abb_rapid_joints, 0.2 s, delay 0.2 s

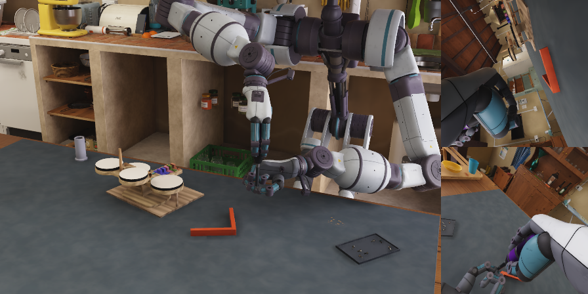R joints 138 35 -111 107 68 -55 62, 768 -14 1018, 0 -1 -100, 94 34 0, 25, tips 23 35 153, 34 80 154, 9 81 154. L joints 49 27 -42 112 -12 -22 -32, 775 -16 888, 99 4 -13, -7 98 -20, 0, tips 24 -51 133, 28 -64 134, 9 -55 82. Torso joints 418. Base. Camera 2017 472 1547, -84 -41 -37, -44 90 0
T_ROB_R: MoveAbsJ [137.6,34.8,-111.1,107.0,68.4,-55.0,62.3], vmax, fine, tool0;
T_ROB_R: g_MoveTo 24.6;
T_ROB_R: Set_thumb [22.7,35.4,152.7];
T_ROB_R: Set_index [33.6,79.5,154.1];
T_ROB_R: Set_middle [9.2,81.2,153.8];
T_ROB_L: MoveAbsJ [49.1,26.8,-42.4,111.8,-11.6,-21.6,-32.3], vmax, fine, tool0;
T_ROB_L: g_MoveTo 0.0;
T_ROB_L: Set_thumb [24.3,-50.8,133.1];
T_ROB_L: Set_index [28.1,-64.3,134.4];
T_ROB_L: Set_middle [8.9,-55.1,81.9];
Set_torso [418.0];
Set_base [0.0,0.0,0.0];

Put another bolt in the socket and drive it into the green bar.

T_ROB_R: MoveAbsJ [138.4,34.9,-110.2,106.8,70.3,-55.8,61.1], vmax, fine, tool0;
T_ROB_R: g_MoveTo 9.9;
T_ROB_R: Set_thumb [24.6,62.4,143.7];
T_ROB_R: Set_index [31.6,67.5,150.1];
T_ROB_R: Set_middle [8.6,67.2,148.5];
T_ROB_L: MoveAbsJ [48.9,27.0,-42.8,111.4,-12.6,-21.3,-31.2], vmax, fine, tool0;
T_ROB_L: Set_thumb [24.3,-54.8,131.1];
T_ROB_L: Set_index [28.1,-61.3,133.4];
T_ROB_L: Set_middle [8.9,-55.1,79.9];
Set_torso [421.2];
Set_base [-0.1,0.0,0.0];
